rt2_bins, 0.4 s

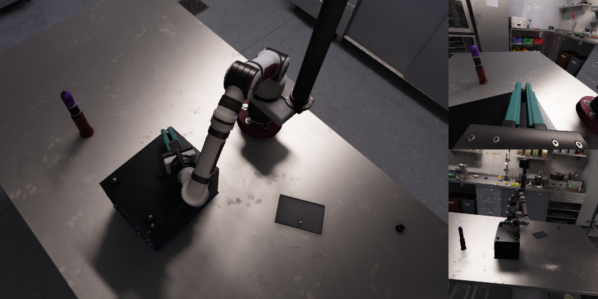R 354 -57 216, -32 -89 -32, -94 34 0, 8. Camera 618 413 1078, -35 -33 -88, -73 68 4

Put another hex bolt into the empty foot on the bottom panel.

0 129 128 123 128 128 128 254
